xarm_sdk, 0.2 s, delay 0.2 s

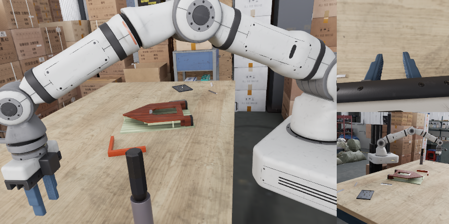R 419 619 86, 0 0 -100, 58 -81 0, 37. Base. Camera -86 729 427, 67 -66 -34, -72 -69 -8
arm.set_servo_cartesian([419.3, 618.9, 85.9, 179.9, 0.2, 35.7])
arm.set_gripper_position(289)
base.move(0.0, 0.0, 0.0)

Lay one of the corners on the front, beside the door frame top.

arm.set_servo_cartesian([332.8, 668.0, 85.9, 179.9, 0.2, 34.5])
